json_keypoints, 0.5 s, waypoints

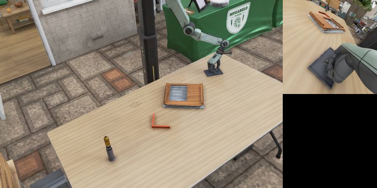R 405 -316 1, 1 -17 -99, -98 -18 2, 0, tips 22 47 128, 25 64 131, 8 53 89, -14 49 80. Base. Camera -551 -2036 1331, 12 77 -63, 97 -23 -10
{"arm": {"points": [403.8, -296.0, 119.2, 415.3, -314.5, 0.8, 395.6, -318.2, 1.2], "thumb": [22.4, 47.1, 128.4], "index": [25.3, 64.4, 130.8], "middle": [7.8, 52.8, 89.3], "ring": [-13.5, 48.7, 79.7]}, "base": [0.0, 0.0, 0.000]}

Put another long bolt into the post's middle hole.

{"arm": {"points": [404.0, -296.2, 117.2, 415.5, -314.9, -1.3, 395.8, -318.5, -0.9], "thumb": [22.4, 47.4, 127.4], "index": [25.4, 61.7, 129.9], "middle": [7.8, 52.8, 85.3], "ring": [-13.5, 48.7, 75.7]}, "base": [0.1, 0.0, 0.000]}
